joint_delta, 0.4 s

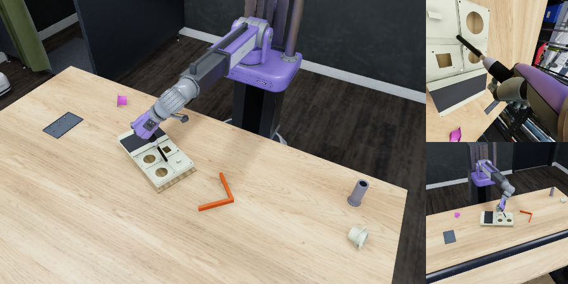R joints -1 96 196 -40 -83 -20, 736 -137 162, -41 -71 -57, 87 -11 -48, 0, tips 36 65 102, 19 31 74, 5 29 74, -8 26 70, -18 29 65. Torso joints 530. Base. Camera 1429 524 1021, -63 -33 -71, -47 88 1

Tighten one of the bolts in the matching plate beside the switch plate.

R500501500500500502500t497503497i501500483m500500500r500500499l503502497
